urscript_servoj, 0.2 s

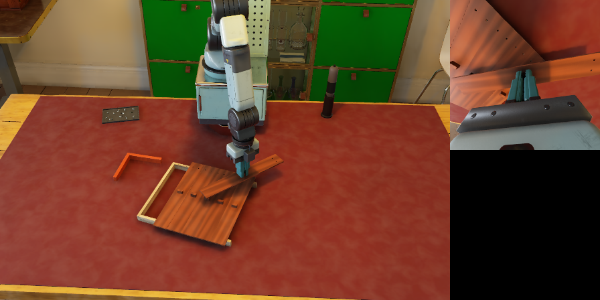R joints -5 45 7 123 -23 14 -4, 382 49 80, 0 0 -100, -60 80 0, 7. Camera 1525 58 1129, -77 -4 -64, -5 100 -1
servoj([-0.0941, 0.7931, 0.1274, 2.1388, -0.3931, 0.2386, -0.0740])
rq_move(236)

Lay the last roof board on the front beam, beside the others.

servoj([0.0884, 0.7945, 0.1850, 2.1244, -0.5126, 0.2733, -0.2934])
rq_move(255)
